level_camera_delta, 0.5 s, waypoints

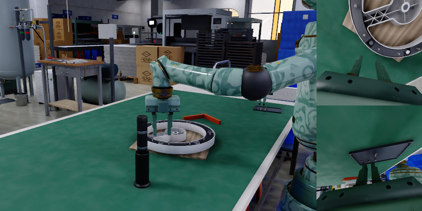R 610 379 1574, -26 71 -66, 93 0 -37, 12. L 17 319 889, 1 100 -1, 100 -1 6, 38. Base. Camera 417, 0 25 97, 100 -1 0

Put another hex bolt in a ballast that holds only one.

R491517479500499500500 L500501500 B500500500
